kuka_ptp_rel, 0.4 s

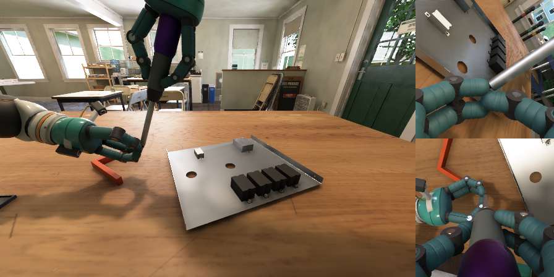R joints 104 32 -55 87 -87 88 -10, 481 88 232, -4 35 -94, -6 -94 -34, 19, tips 0 -18 145, 12 17 146, -12 19 147. L joints 51 71 -51 99 -30 43 -133, 468 135 87, 9 -94 -33, -60 -32 74, 0, tips 0 5 128, 12 -4 130, -12 -3 130. Torso joints 428. Base. Head 0 24. Camera 195 0 237, 91 0 -41, 0 -100 0

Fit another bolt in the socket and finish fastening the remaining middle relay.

R: PTP_REL {A1 0.39, A2 -0.04, A3 -0.47, A4 -0.40, A5 0.34, A6 -0.06, A7 18.42}
R: GRIP(4.5)
R: SET_middle({middle_x 0.0, middle_y 0.0, middle_z -1.0})
